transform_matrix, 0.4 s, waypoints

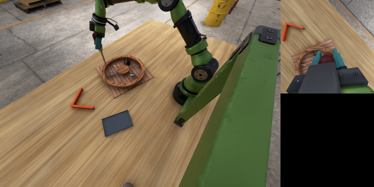R 584 143 188, 23 34 -91, 85 -53 1, 39. Camera 23 444 534, 34 -44 -83, -79 -61 0
matrix: 0.482 0.846 0.229 0.584 0.773 -0.533 0.342 0.143 0.412 0.012 -0.911 0.188; gripper: 0.039

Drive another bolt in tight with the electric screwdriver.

matrix: 0.471 0.852 0.226 0.584 0.779 -0.523 0.347 0.143 0.414 0.012 -0.910 0.172; gripper: 0.029
